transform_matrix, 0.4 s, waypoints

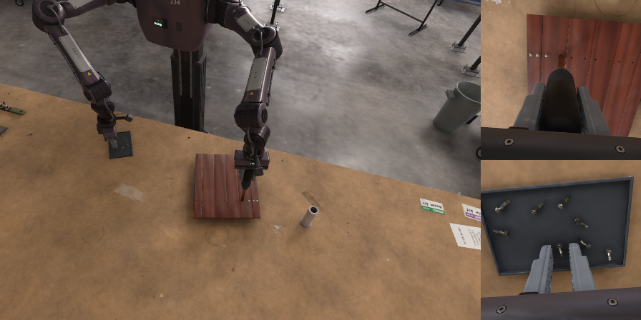R 462 -149 19, 0 1 -100, 87 49 1, 17. L 597 450 197, 0 1 -100, 27 -96 -1, 33. Base. Camera 1228 452 1038, -64 -4 -77, -21 97 12
right matrix: -0.492 0.871 0.003 0.462 0.871 0.492 0.006 -0.149 0.004 0.005 -1.000 0.019; gripper: 0.017
left matrix: 0.964 0.265 0.002 0.597 0.265 -0.964 0.007 0.450 0.004 -0.006 -1.000 0.197; gripper: 0.033
base: 0.000 0.000 0.000

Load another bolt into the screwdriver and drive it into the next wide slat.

right matrix: -0.490 0.872 0.002 0.462 0.872 0.490 0.005 -0.149 0.004 0.005 -1.000 0.019; gripper: 0.010
left matrix: 0.965 0.264 0.004 0.597 0.264 -0.965 0.011 0.450 0.007 -0.009 -1.000 0.191; gripper: 0.001
